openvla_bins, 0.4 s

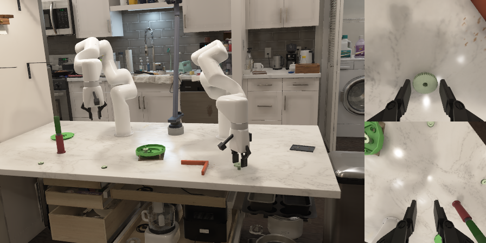R -455 -35 1854, 5 97 23, -91 14 -39, 33. L 257 172 1591, 5 97 24, -45 -20 87, 55. Camera 603, -5 -97 -24

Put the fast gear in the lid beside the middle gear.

128 128 128 128 128 128 95 128 128 128 128 128 128 108
